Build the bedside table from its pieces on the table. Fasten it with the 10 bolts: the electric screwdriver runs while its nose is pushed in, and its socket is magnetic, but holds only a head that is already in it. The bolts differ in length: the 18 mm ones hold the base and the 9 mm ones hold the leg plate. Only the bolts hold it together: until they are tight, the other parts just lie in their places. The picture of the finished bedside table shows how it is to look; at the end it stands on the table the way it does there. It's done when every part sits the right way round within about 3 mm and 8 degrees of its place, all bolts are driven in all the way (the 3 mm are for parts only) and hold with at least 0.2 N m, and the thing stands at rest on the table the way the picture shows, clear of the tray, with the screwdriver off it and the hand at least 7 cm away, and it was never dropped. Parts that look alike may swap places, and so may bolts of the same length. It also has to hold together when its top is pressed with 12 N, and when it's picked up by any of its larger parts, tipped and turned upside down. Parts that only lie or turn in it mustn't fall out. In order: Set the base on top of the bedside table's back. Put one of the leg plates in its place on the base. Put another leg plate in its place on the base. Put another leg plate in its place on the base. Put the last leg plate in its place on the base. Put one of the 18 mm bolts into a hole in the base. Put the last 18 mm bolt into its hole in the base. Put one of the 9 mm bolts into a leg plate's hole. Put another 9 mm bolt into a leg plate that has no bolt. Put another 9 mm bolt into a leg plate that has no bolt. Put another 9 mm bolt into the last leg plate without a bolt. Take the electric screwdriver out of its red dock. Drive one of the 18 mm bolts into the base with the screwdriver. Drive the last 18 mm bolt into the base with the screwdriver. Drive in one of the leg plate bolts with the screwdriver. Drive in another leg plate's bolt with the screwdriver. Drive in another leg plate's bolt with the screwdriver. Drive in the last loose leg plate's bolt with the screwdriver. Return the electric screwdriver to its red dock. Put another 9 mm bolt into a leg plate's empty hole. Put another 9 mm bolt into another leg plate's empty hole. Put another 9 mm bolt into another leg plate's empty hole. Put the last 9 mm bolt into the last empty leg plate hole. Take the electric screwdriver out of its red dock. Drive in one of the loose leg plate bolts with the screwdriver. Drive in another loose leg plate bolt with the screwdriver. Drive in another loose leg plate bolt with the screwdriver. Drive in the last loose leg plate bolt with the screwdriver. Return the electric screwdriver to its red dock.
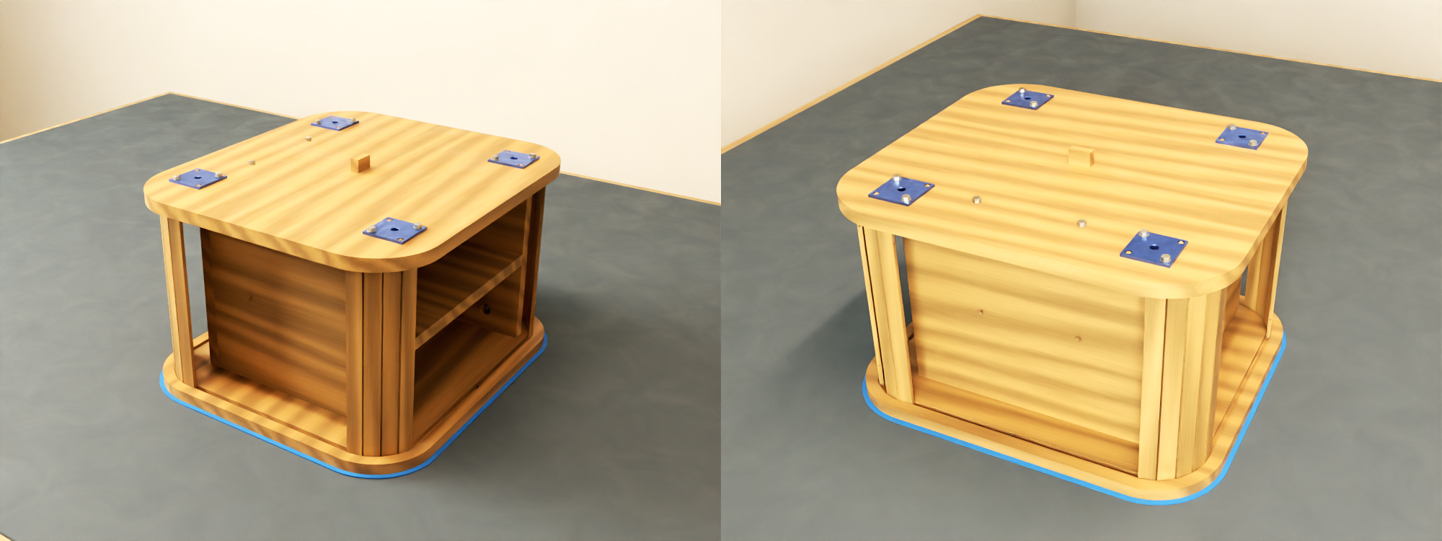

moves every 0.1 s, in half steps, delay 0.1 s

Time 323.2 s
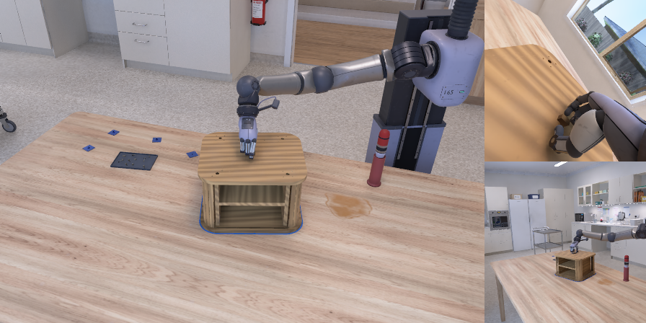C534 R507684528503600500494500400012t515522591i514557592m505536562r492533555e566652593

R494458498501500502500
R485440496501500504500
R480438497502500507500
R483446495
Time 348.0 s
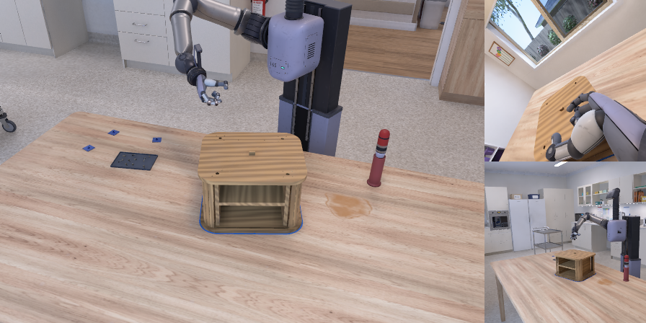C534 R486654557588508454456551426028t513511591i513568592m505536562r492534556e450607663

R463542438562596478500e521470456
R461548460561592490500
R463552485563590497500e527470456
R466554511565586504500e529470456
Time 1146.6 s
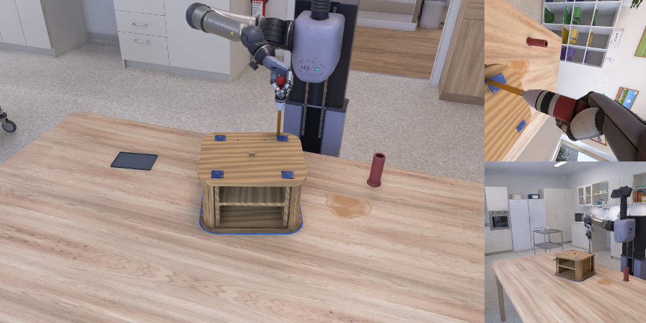C534 R528644546491567427599498486000t513540601i518543603m506541603r490541602e463613638

hold
hold
R501508498
hold
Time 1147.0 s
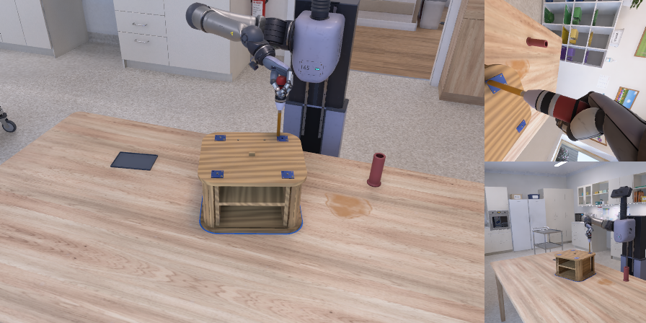C534 R528644546491567427599498486000t513540601i518543603m506541603r490541602e463613638

R501506498
hold
R502506499
hold
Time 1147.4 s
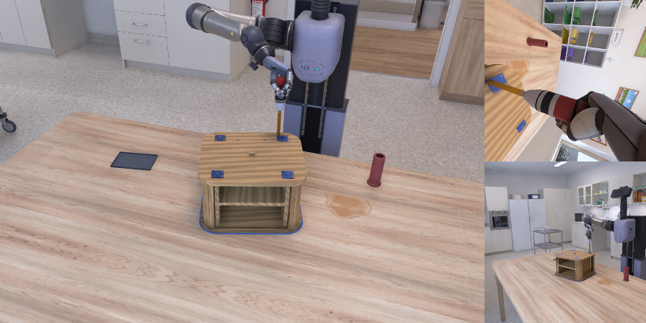C534 R528644546491567427599498486000t513540601i518543603m506541603r490541602e463614638

hold
Rt505523488
R501506498500500500500
Rt505523487
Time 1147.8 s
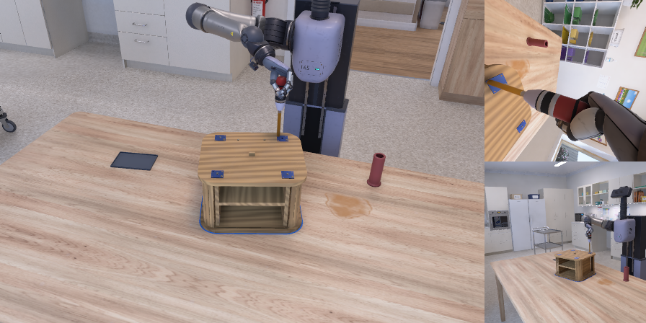C534 R528644546491567427599498486000t513540601i518543603m506541603r490541602e463613638

R501508498
Rr500499500
hold
hold
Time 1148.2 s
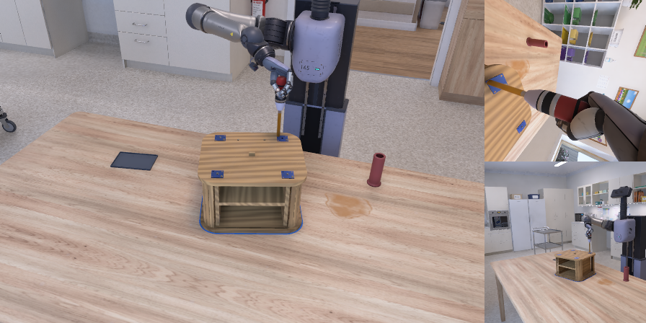C534 R528645546491567427599498486000t513540601i518543603m506541603r490541602e463614638

hold
hold
hold
hold
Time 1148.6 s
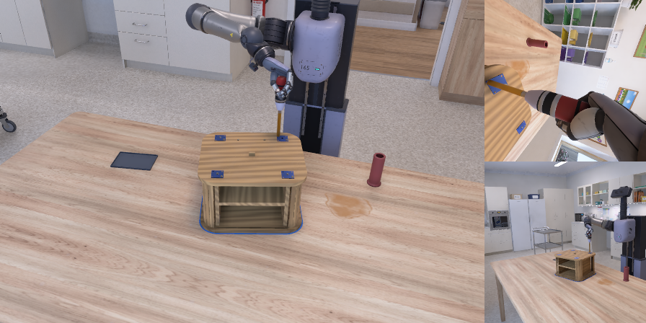C534 R528645546491567427599498486000t513540601i518543603m506541603r490540602e463614638

hold
Re550374520
hold
hold
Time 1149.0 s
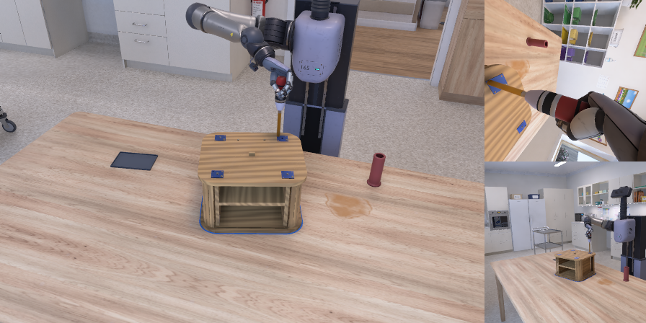C534 R530645547494568427599497489000t513540601i518543603m506541603r490540602e466606638

Ri498475483
hold
R494504498
R499500498
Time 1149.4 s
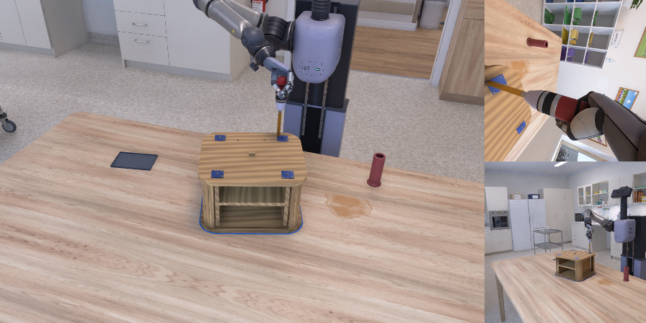C534 R528645546491567427599498486000t513540601i518543603m506541603r490540602e469598641

R502494499
R502484501
R499472502
R485464500500504500500
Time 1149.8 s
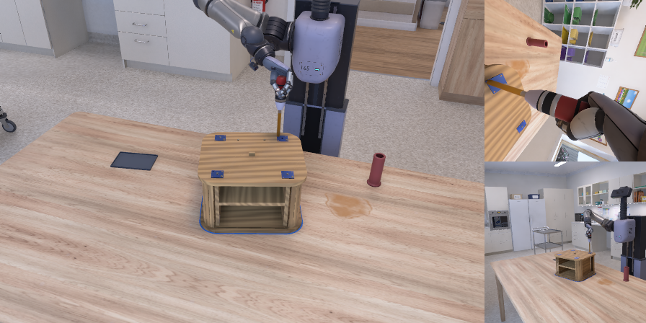C534 R528644546491568427599498486000t513540601i518543603m506541603r490540602e469598641

R463466500500510500500
R434478498499516502500
R405488496500520500500
R387496495500524500500
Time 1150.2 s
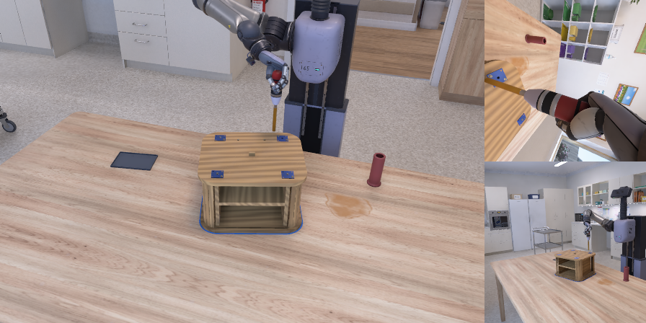C534 R521639546487567427598498480000t513540601i518543603m506541603r490540602e467600646

R376498492502526501500
R372498491502528501500
R372496491502528501500
R377496493499528502500e486536527
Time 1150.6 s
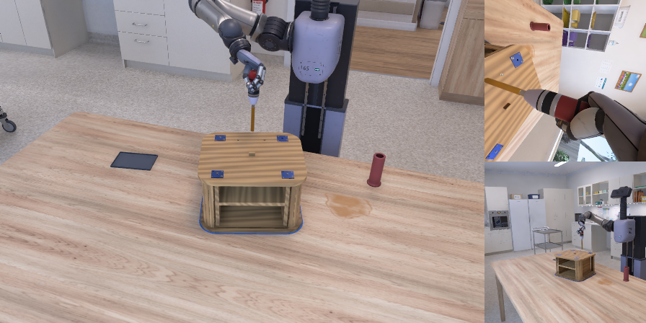C534 R501639544477567430594498467000t513540601i518543603m506541603r490540602e464606652

R388496493499526502500
R408500493500522500500
R437504495t506523487
R463506498502508501500
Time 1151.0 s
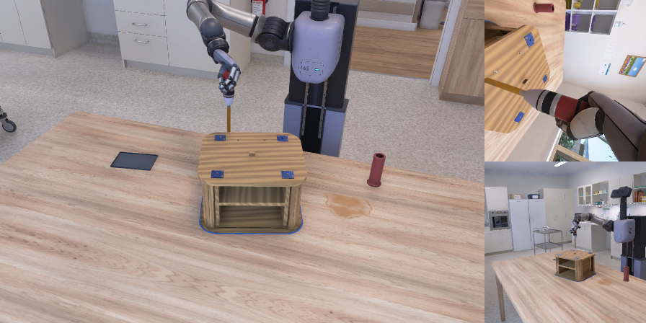C534 R483639543468567433589498455000t513540601i518543603m506541603r490540602e463610654

hold
R496502501
hold
R502498501500502500500
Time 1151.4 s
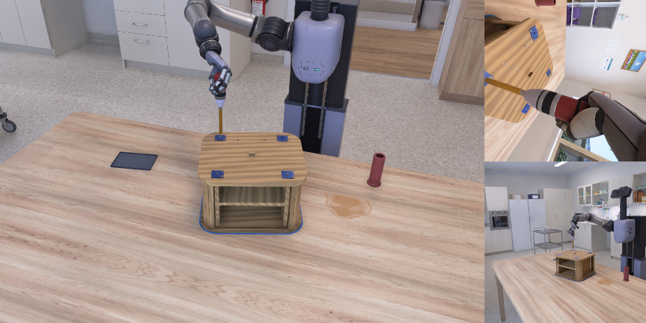C534 R479640543466567434588498453000t513540601i518543603m506541603r490540602e463611654

hold
hold
hold
hold
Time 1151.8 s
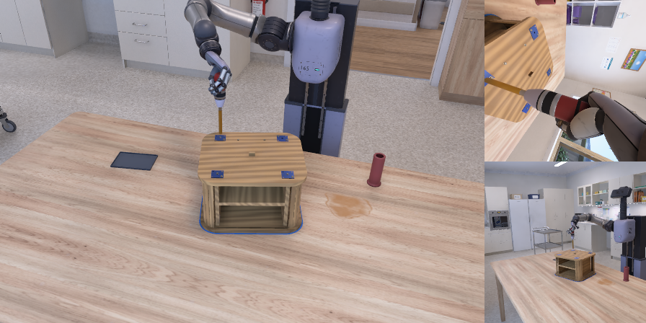C534 R479640543466567434588498452000t513540601i518543603m506541603r490540602e463611655

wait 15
R504498501
R504498499
R503500497
R504502495
R502502494
hold
hold
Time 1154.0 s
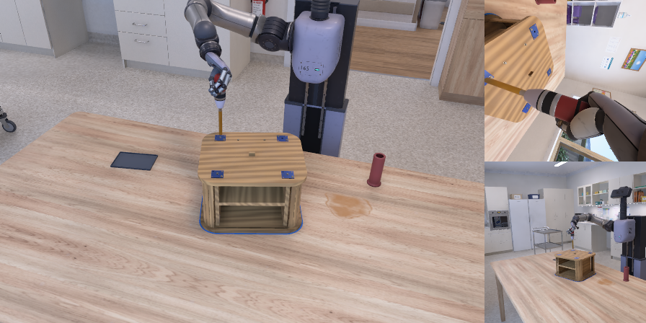C534 R479641542466567434588498452000t513540601i518543603m506541603r490540602e463611654

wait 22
R503498503
R502500507
R501502511498500499500
R501502513496500499500
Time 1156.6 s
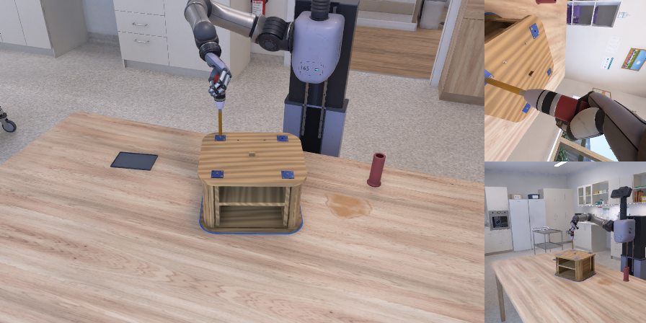C534 R479641542466567434588498452000t513540601i518543603m506541603r490540602e462611654

R501502513
R501502511
R502504507
R503506503501500498500
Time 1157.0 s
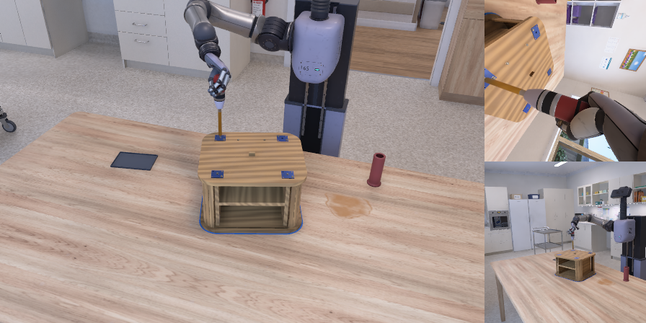C534 R479642544466566433588497452000t513540601i518543603m506541603r490540602e462613656

R503506503
R504506501
R504504501
R504504501
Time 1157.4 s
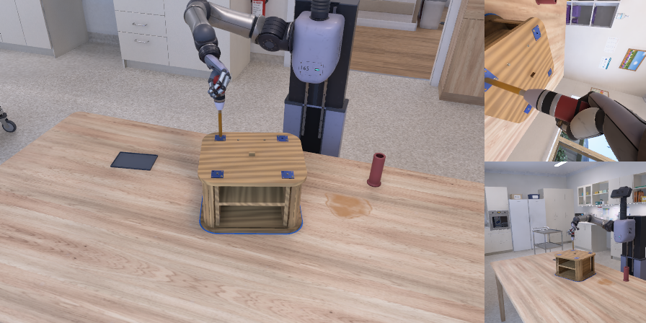C534 R479643544466566433588496452000t513540601i518543603m506541603r490540602e462614656

hold
R502504501
R500506500
R501508498
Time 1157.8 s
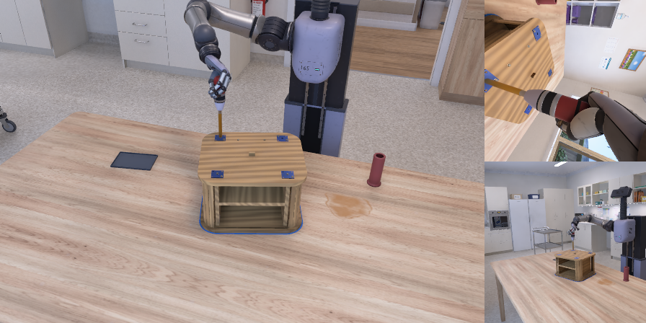C534 R479643544467566433588496452000t513540601i518543603m506541603r490540602e462614656

R501510498
R501512498
R501514498
R501514498
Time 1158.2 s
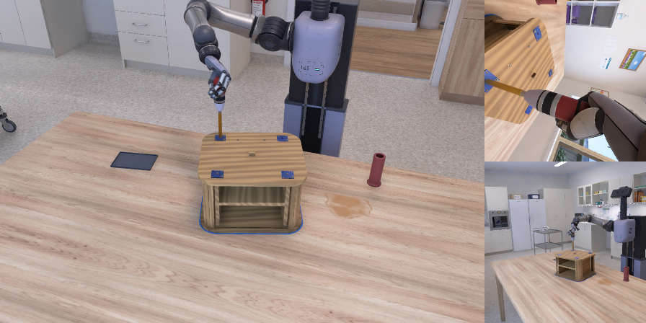C534 R479644544467566433588496452000t513540601i518543603m506541603r490540602e462614656

hold
hold
R501510498
hold
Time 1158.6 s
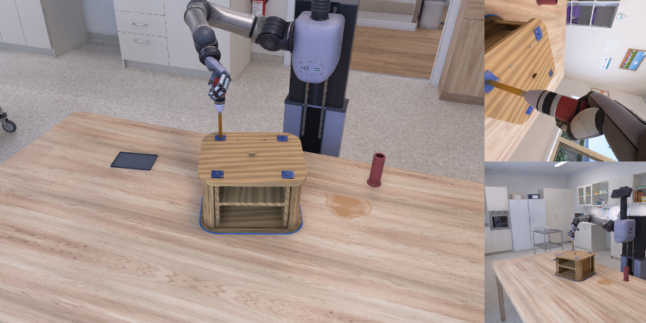C534 R479645544467566433588496452000t513540601i518543603m506541603r490540602e462614656

hold
hold
R501504498
R501498498
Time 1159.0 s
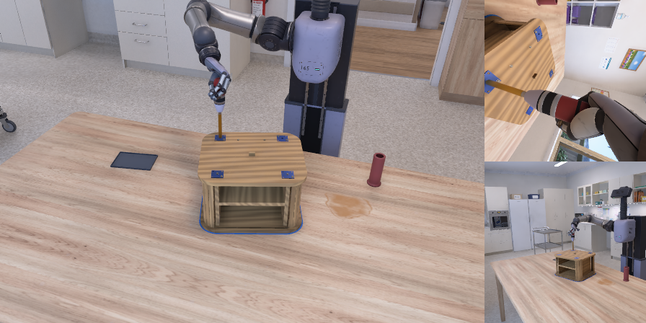C534 R479645544467566433588496452000t513540601i518543603m506541603r490540602e462614656

R501492498
R501486498
R502482499
R502476501
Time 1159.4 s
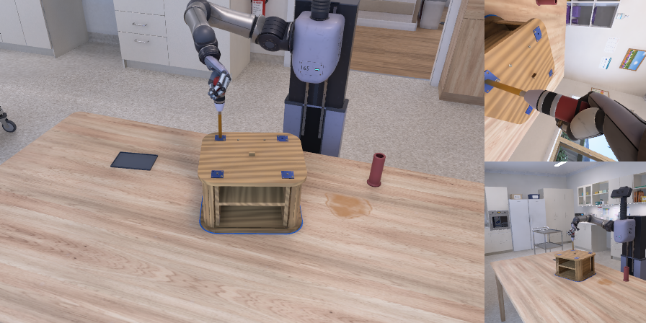C534 R479644544467567433588496452000t513540601i518543603m506541603r490540602e462614656

R498474506
R495478511
R489486516
R487490515
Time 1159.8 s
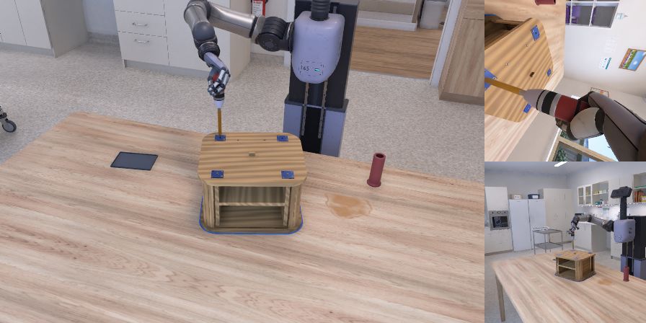C534 R478641545467566433588496452000t513540601i518543603m506541603r490540602e462614658

R488494513
R493496510
hold
hold
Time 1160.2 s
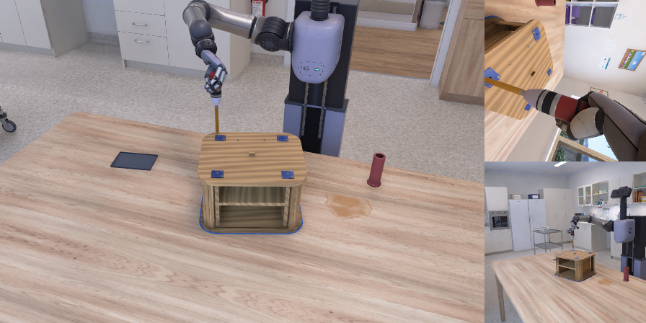C534 R476640547467566433588496452000t513540601i518543603m506541603r490540602e461616659

hold
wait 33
R502498501
R502500501
R502502501498500501500
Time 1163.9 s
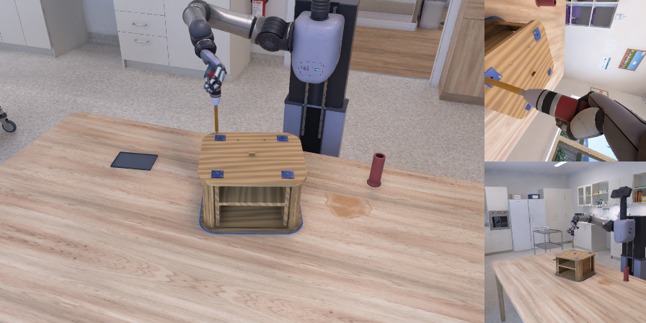C534 R475640547466566433588496452000t513540601i518543603m506541603r490540602e461616659

hold
R504502501
R504502501
R504504501
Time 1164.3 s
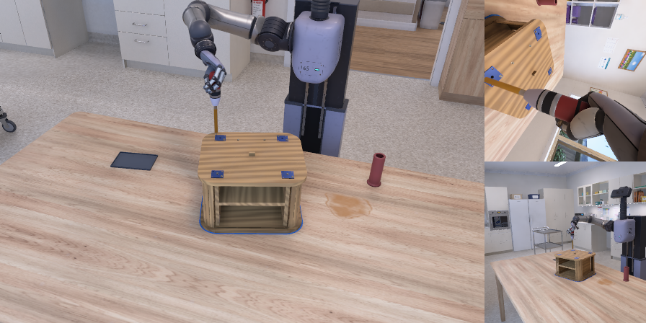C534 R475641547466565432588496452000t513540601i518543603m506541603r490540602e461617660

hold
R501504502
R502502501
R502502501
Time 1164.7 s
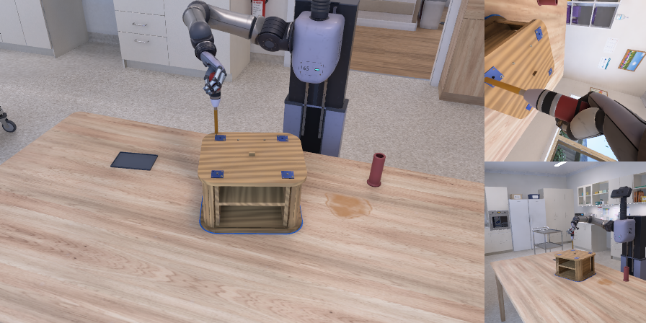C534 R475642547466565432588496452000t513540601i518543603m506541603r490540602e461617660

hold
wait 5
R504498501
R504502501
R504506501
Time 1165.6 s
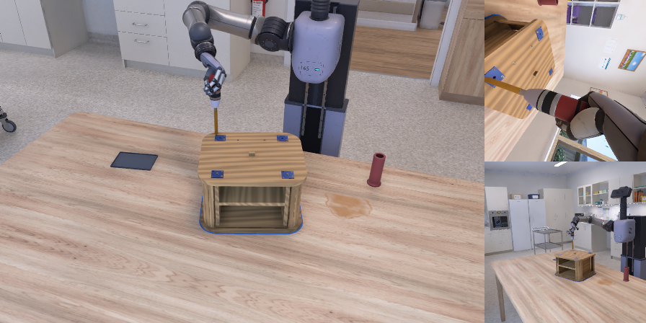C534 R475643547466565432588496452000t513540601i518543603m506541603r490540602e461617660

R504510501
R504512501
R502514501
hold
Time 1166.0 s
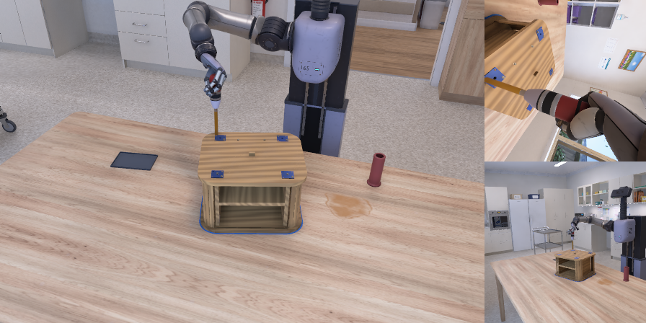C534 R476643547466565432588496452000t513540601i518543603m506541603r490540602e461618660

hold
hold
hold
hold
